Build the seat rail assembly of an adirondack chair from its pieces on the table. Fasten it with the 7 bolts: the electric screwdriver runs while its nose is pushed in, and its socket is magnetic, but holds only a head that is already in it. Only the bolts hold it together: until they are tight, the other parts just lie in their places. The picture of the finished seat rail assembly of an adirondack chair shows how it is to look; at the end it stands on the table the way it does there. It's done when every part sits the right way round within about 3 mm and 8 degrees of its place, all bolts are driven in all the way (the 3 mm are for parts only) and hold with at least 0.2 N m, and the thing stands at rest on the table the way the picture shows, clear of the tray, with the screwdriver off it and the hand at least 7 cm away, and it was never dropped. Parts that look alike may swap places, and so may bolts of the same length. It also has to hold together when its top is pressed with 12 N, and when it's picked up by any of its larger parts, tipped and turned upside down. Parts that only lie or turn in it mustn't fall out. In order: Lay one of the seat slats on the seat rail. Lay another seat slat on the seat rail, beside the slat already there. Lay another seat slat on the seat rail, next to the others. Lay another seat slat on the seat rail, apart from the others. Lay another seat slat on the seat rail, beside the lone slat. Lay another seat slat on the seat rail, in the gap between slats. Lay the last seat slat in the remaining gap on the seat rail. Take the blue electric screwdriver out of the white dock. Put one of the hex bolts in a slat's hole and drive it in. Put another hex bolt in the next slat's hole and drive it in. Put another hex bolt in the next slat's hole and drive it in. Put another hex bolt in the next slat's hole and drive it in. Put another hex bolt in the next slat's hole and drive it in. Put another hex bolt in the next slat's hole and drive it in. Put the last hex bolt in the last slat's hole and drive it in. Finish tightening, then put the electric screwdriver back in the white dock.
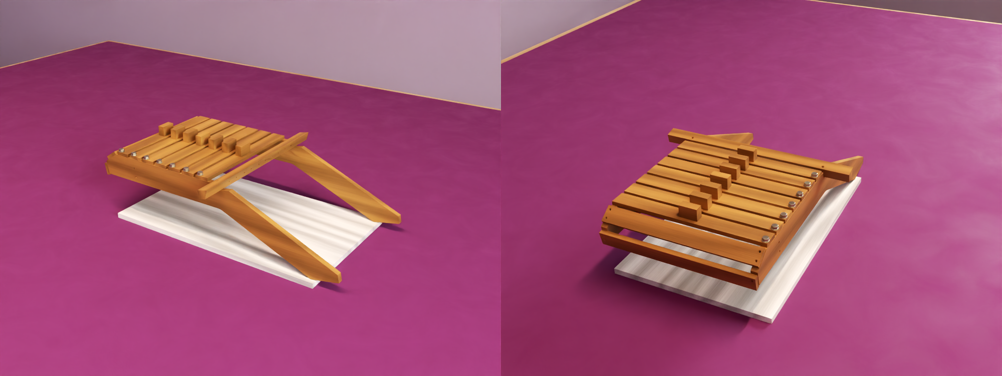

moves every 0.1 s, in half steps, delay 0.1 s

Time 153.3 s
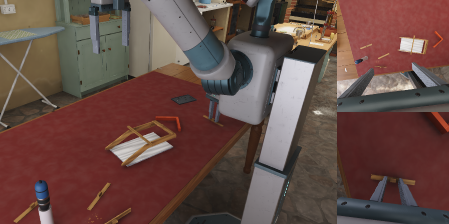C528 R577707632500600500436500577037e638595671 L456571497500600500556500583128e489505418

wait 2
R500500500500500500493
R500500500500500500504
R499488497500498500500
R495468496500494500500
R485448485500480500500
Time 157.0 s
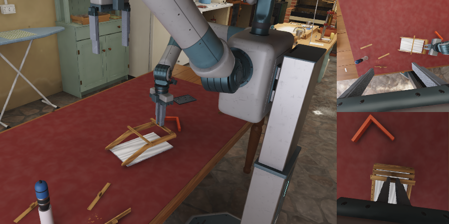C528 R499684568501600500564499423017e532577637 L456571496500600500556500583128e488503418

hold
hold
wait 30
R503502499
R502510496
R500516496
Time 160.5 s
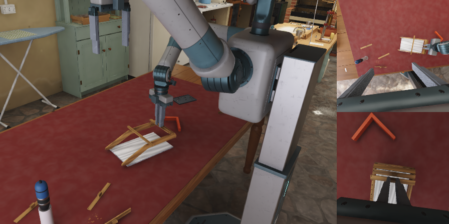C528 R499685568500600500564499424017e531578636 L456571496500600500556500583128e488503418

R497516497
R496512498
hold
hold
hold
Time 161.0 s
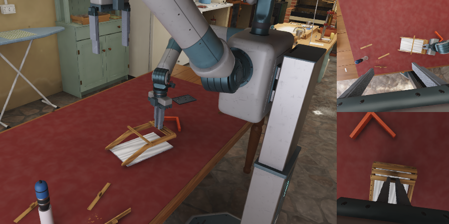C528 R498687567500600500564499423017e530580635 L456571496500600500556500583128e488503418

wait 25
R502496501
hold
R504498502
R506500500
R506502500
hold
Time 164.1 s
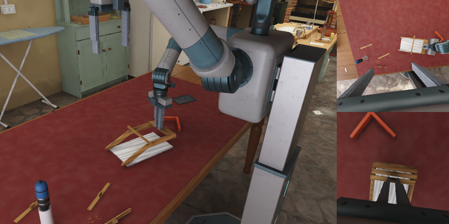C528 R498687568500600500564499424017e530580635 L456571496500600500556500583128e488503418

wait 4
R502498501
hold
R502498501500502500500
hold
hold
hold
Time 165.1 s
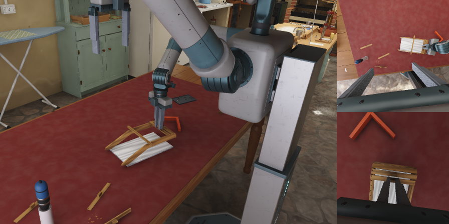C528 R498688568501600500564499423017e530580635 L456571496500600500556500583128e488503418

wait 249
R504498502500500500515
R504498500500500500510
hold
hold
R502494501
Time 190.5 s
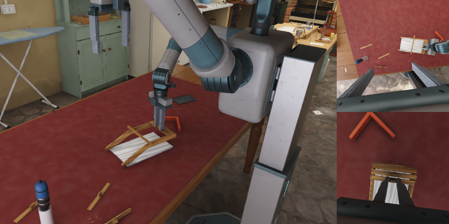C528 R499688567501600500564499423027e530580635 L456571496500600500556500583128e488503418

R500476500
R505458504499502502500
R526444520499512502500
R554444542500524500504
R583460565500536500500
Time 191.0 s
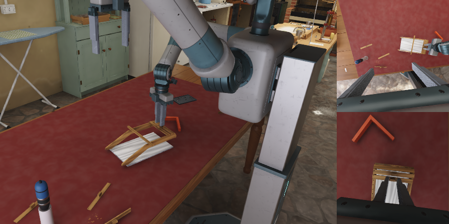C528 R500681569500600500561500421028e532576637 L456571496500600500556500583128e488503418

R600482581500546500500e585484581
R608500589500550500500
R608508589500554500500
R611512588501554498500
R611516586501554498500
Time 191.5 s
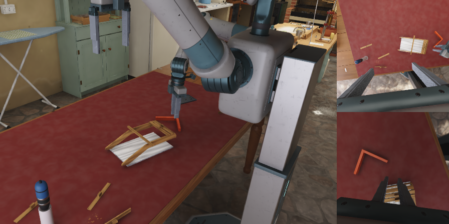C528 R520679586499600500532500405031e549573653 L456571496500600500556500583128e488503418

R613520587501554498500e632522573
R613522587501554498504 Le496496505
R613520587501554498500e656526561
R611516588500552500500e680540556 Le494486504
R613518593500552500500
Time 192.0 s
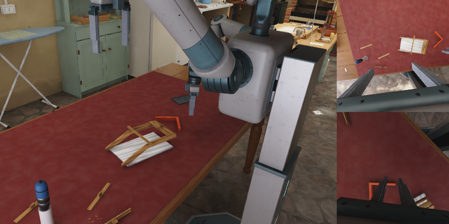C528 R542682603500600500494500400035e577578668 L456571496500600500556500583128e489503418

R611518597500554500500
R611514592501554498500e702524515
R611518588501554498500
R612518584501552498500
R612518584503554499500
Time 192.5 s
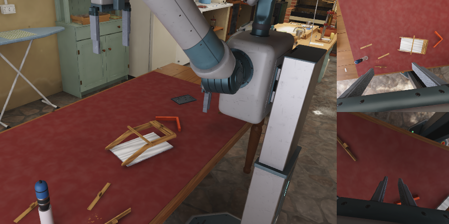C528 R565687622500600499457499410035e619584675 L456571497500600500556500583128e489504418

R614516585503554499500
R614516585503554499505e670490447
R612516584502554501500
R610518583500552500500
R605522585500552500500e622488436
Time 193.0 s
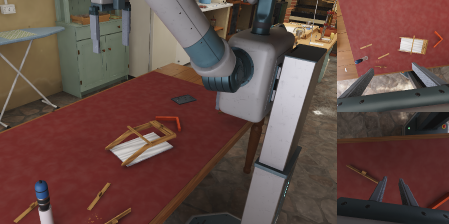C528 R588690640500600500427500432040e656584666 L456571497500600500556500583128e488503418

R598524582501550498500
R584530574503544499500
R570536562503536499500
R549542542502524501503
R530542526502516501500
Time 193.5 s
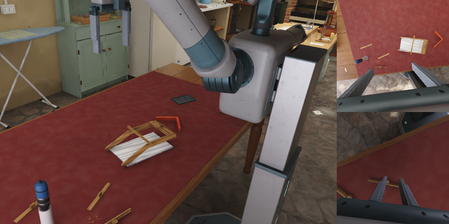C528 R606697655500600500409500458040e675582655 L456571497500600500556500583128e488503418

R515530511500508500495
hold
R503504499
hold
hold
hold
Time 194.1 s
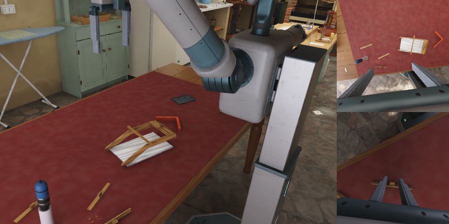C528 R609702657500600500407500463038e675582655 L456571497500600500556500583128e488503418

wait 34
R499502502
R496512509
R493522517502498501500
R494526519
R493522521
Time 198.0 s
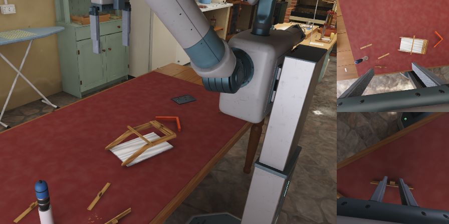C528 R608704659500600500407500463038e674582656 L456571497500600500556500583128e488503418

R493514521
R493506521
R491502520
R491498520
R490498520
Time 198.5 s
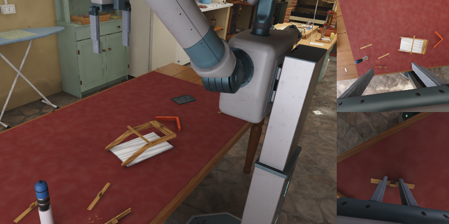C528 R607707664500600500407500462038e670583659 L456571497500600500556500583128e488503418

R492496518
hold
hold
R500498500
hold
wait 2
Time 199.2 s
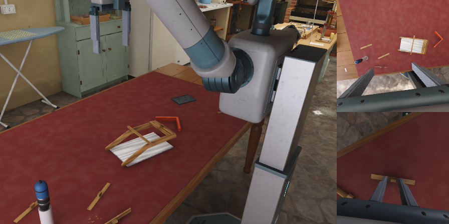C528 R605707667500600500407500462038e669584659 L456571497500600500556500583128e488503418

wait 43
R502502496
R500504496
hold
hold
hold
R501498498500502500473
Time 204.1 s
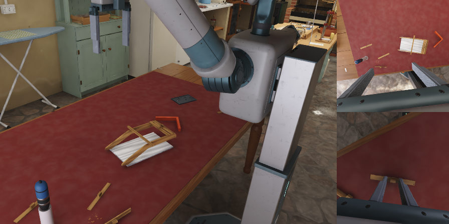C528 R605708666500600500407500462038e668584660 L456571497500600500556500583128e488503418

hold
hold
R501498498501500498500
hold
R499496497500500500493
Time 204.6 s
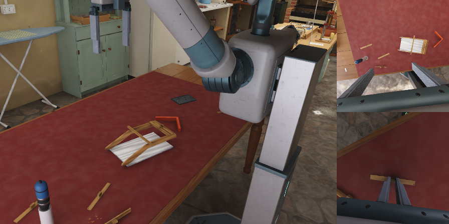C528 R605708666500600500407500463017e668584660 L456571497500600500556500583128e488503418

R497488497500500500504
R494468493
R484448482500504500500
R464434461500512500500
R443434439500522500500
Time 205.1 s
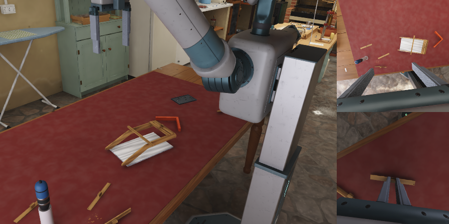C528 R604704665500600500407500463017e670583659 L456571497500600500556500583128e488503418

R423446420500528500500
R408462409500532500500e422508541
R399472405498534499500
R395478404498534499500e378512553
R396480402498534499500 Le499504502
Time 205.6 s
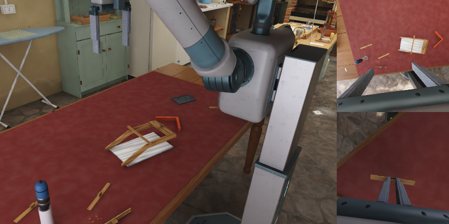C528 R588694651500600501402501481017e660584664 L456571497500600500556500583128e488503418

R395480399499534502500e358518544
R398480397499534502500
R399478395499536502500
R399478395500536500500
R396476396500536500500e328526508
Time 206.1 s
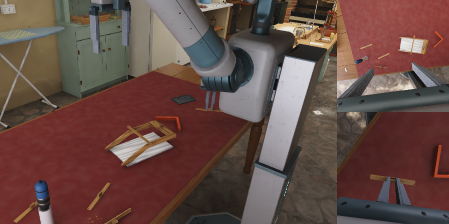C528 R567690631501600500400501506017e631588673 L456571497500600500556500583128e488503418

R394476397500534500500
R395478398499534502500
R395478398499534502500e333524475
R397478398499536502500
R397476400499536502500
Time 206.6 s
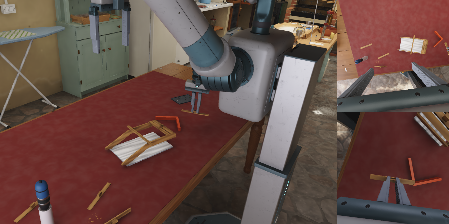C528 R545686610501600501405501530017e597594672 L456571497500600500556500583128e488503418

R397476400500534500500e348516445
R397478400500534500500
R397480398500534500500
R399482399499534502500e371512424
R401482400499534502500
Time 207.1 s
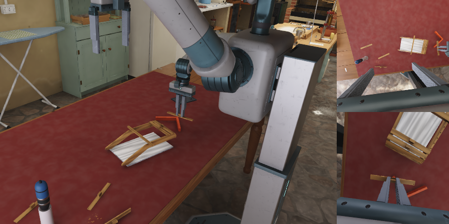C528 R523681590501600501415501553017e565598661 L456571496500600500556500583128e488503418

R400484402499534502500
R401490406499532502500
R406502413499530502500
R423514431499524502500
R448530452501516503500
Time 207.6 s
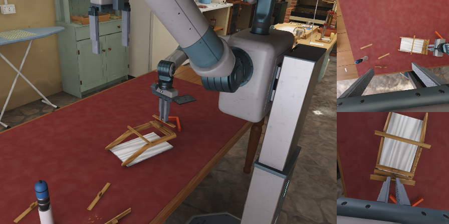C528 R502679570502600500430501571017e542600644 L456571496500600500556500583128e488503418

R471534475501510503500
R489526489
R499512497499502502500
hold
hold
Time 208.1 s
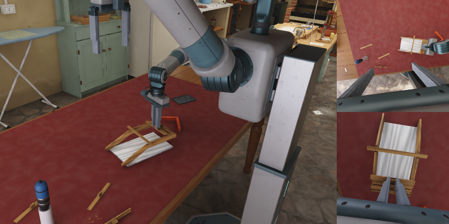C528 R495685564501600501436500577017e536605636 L456571496500600500556500583128e488503418

hold
hold
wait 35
R503504503
R505510509
R507514509
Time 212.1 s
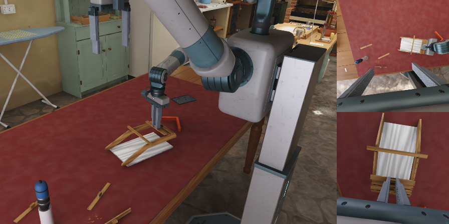C528 R495685564501600500436500577017e536605637 L456571496500600500556500583128e488503418

R506514507
R505510504
hold
hold
hold
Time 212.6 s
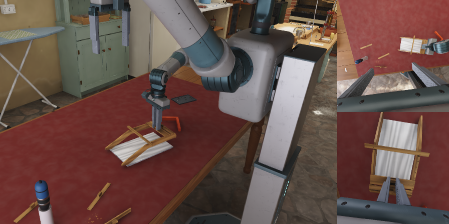C528 R496688565501600500436500577017e538607637 L456571496500600500556500583128e488503418

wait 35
R502496501
R502494501
hold
R504498500
R504500500
hold
